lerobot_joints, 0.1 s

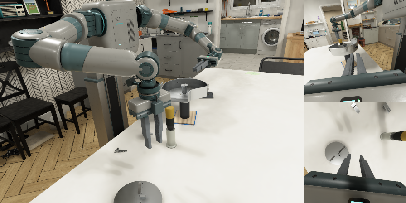R joints 81 63 -93 93 -94 80 50, 592 -468 157, -1 1 -100, 34 94 0, 34. L joints 51 66 -81 98 -18 64 -112, 458 218 201, -17 -97 -15, -98 17 0, 10. Torso joints 760. Base. Camera 925 -927 563, -52 74 -42, 83 55 -8
{"right_j1.pos": 81.2, "right_j2.pos": 63.5, "right_j3.pos": -92.7, "right_j4.pos": 93.5, "right_j5.pos": -94.4, "right_j6.pos": 79.9, "right_j7.pos": 50.4, "right_grip.pos": 26, "left_j1.pos": 50.7, "left_j2.pos": 65.8, "left_j3.pos": -80.7, "left_j4.pos": 97.7, "left_j5.pos": -18.3, "left_j6.pos": 63.7, "left_j7.pos": -112.3, "left_grip.pos": 8, "t1.pos": 760.0, "forward.pos": 0.0, "left.pos": 0.0, "turn_left.pos": 0.0}

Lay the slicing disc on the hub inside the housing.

{"right_j1.pos": 76.8, "right_j2.pos": 63.4, "right_j3.pos": -92.6, "right_j4.pos": 84.2, "right_j5.pos": -94.8, "right_j6.pos": 74.9, "right_j7.pos": 59.0, "right_grip.pos": 26, "left_j1.pos": 50.7, "left_j2.pos": 65.8, "left_j3.pos": -80.7, "left_j4.pos": 97.7, "left_j5.pos": -18.4, "left_j6.pos": 63.6, "left_j7.pos": -112.3, "left_grip.pos": 8, "t1.pos": 760.0, "forward.pos": 0.0, "left.pos": 0.0, "turn_left.pos": 0.0}
